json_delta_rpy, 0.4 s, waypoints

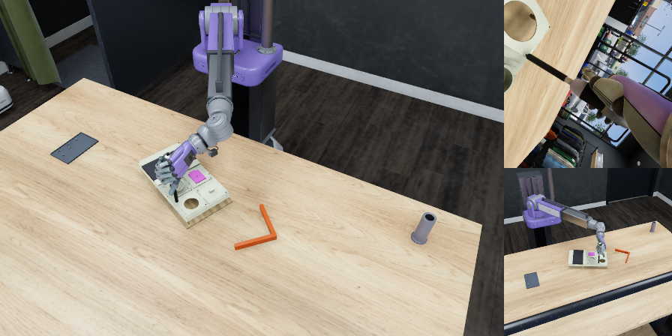R 843 259 184, 41 -86 -30, 88 46 -12, 0, tips 65 96 79, 21 45 88, 5 36 82, -11 35 79, -28 40 74. Base. Camera 1425 892 1021, -62 -33 -71, -48 88 1

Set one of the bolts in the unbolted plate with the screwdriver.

{"arm": {"position": {"x": 1.1, "y": -0.8, "z": 0.2}, "rotation": {"roll": 0.2, "pitch": 0.1, "yaw": 0.0}, "thumb": {"thumb_x": -0.7, "thumb_y": -0.9, "thumb_z": 1.8}, "index": {"index_x": 0.1, "index_y": -1.0, "index_z": -3.6}, "middle": {"middle_x": 0.0, "middle_y": -0.4, "middle_z": -4.8}, "ring": {"ring_x": 0.0, "ring_y": -0.4, "ring_z": -3.6}, "little": {"little_x": 0.0, "little_y": -0.5, "little_z": -1.5}}}
